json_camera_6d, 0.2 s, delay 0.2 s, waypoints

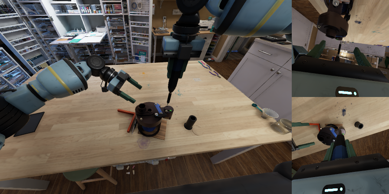R 108 -84 364, 0 71 71, 100 0 -1, 32. L -47 -18 468, 80 55 25, 25 -68 68, 90. Base. Head -6 45. Camera 541, 0 -71 -71
{"right": {"position": [0.108, -0.084, 0.364], "rotation": [0.007, -0.705, 0.709, 1.000, 0.003, -0.007], "gripper": 0.032}, "left": {"position": [-0.047, -0.018, 0.468], "rotation": [-0.544, 0.484, 0.685, 0.254, -0.683, 0.685], "gripper": 0.090}, "base": [0.000, 0.000, 0.000], "head": [-0.110, 0.784]}

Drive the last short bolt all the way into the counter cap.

{"right": {"position": [0.108, -0.081, 0.367], "rotation": [0.002, -0.706, 0.709, 1.000, 0.000, -0.002], "gripper": 0.001}, "left": {"position": [-0.047, -0.018, 0.468], "rotation": [-0.544, 0.487, 0.683, 0.250, -0.684, 0.686], "gripper": 0.090}, "base": [0.000, 0.000, 0.000], "head": [-0.119, 0.782]}
